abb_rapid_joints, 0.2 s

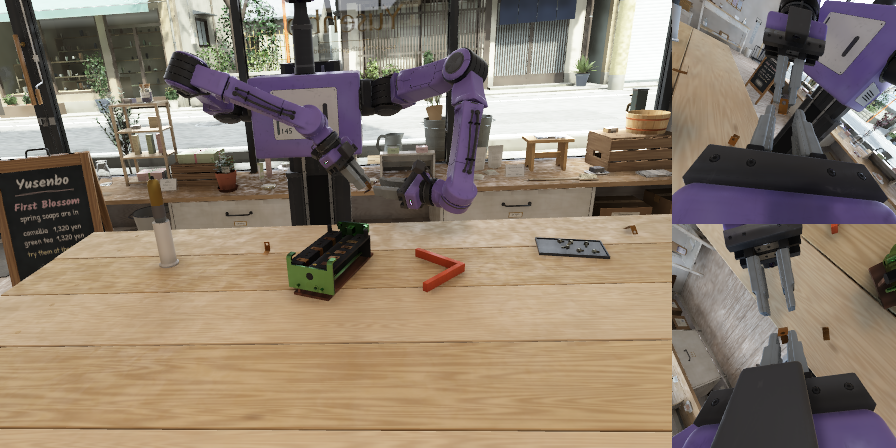R joints 114 9 67 115 88 31 -136, 331 168 138, 0 61 -79, 79 -49 -37, 13. L joints 118 44 11 95 58 -116 94, 358 220 131, -52 -85 -3, -80 48 37, 26. Torso joints 680. Base. Camera 1550 196 475, -93 -8 -35, -6 100 -6
T_ROB_R: MoveAbsJ [114.2,8.8,67.0,114.6,87.5,31.1,-135.6], vmax, fine, tool0;
T_ROB_R: g_MoveTo 13.3;
T_ROB_L: MoveAbsJ [117.5,43.6,11.0,94.7,57.9,-116.2,93.6], vmax, fine, tool0;
T_ROB_L: g_MoveTo 26.4;
Set_torso [679.9];
Set_base [0.0,0.0,0.0];

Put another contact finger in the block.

T_ROB_R: g_MoveTo 10.9;
T_ROB_L: MoveAbsJ [117.4,43.1,11.2,95.0,57.7,-115.9,93.3], vmax, fine, tool0;
